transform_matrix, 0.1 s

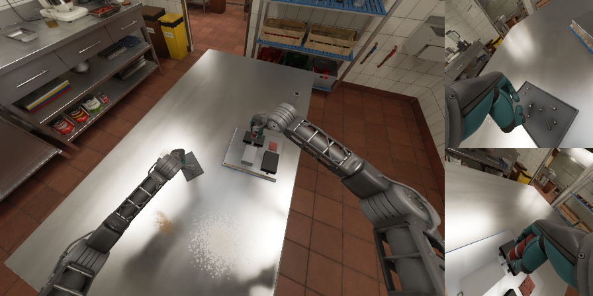R 652 -150 921, -5 0 -100, 98 21 -5, 27, tips 14 26 124, 24 67 125, 6 69 126, -11 43 56. L 555 199 793, 2 0 -100, -99 -16 -2, 2, tips 17 -34 107, 18 -59 108, 6 -44 74, -10 -40 66. Base. Head 1 58. Camera 228 1 1478, 52 1 -85, 1 -100 0
right matrix: -0.206 0.977 -0.050 0.652 0.978 0.207 0.002 -0.150 0.013 -0.048 -0.999 0.921; gripper: 0.027; thumb: 0.014 0.026 0.124; index: 0.024 0.067 0.125; middle: 0.006 0.069 0.126; ring: -0.011 0.043 0.056
left matrix: 0.160 -0.987 0.016 0.555 -0.987 -0.160 0.001 0.199 0.002 -0.016 -1.000 0.793; gripper: 0.002; thumb: 0.017 -0.034 0.107; index: 0.018 -0.059 0.108; middle: 0.006 -0.044 0.074; ring: -0.010 -0.040 0.066
base: 0.000 0.000 0.000
head: 0.012 1.020

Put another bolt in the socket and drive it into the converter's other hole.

right matrix: -0.206 0.977 -0.051 0.652 0.978 0.206 0.001 -0.150 0.011 -0.050 -0.999 0.914; gripper: 0.012; thumb: 0.018 0.057 0.112; index: 0.021 0.051 0.120; middle: 0.005 0.054 0.120
left matrix: 0.160 -0.987 0.016 0.555 -0.987 -0.160 0.001 0.199 0.002 -0.016 -1.000 0.794; middle: 0.006 -0.044 0.075
head: 0.013 1.020
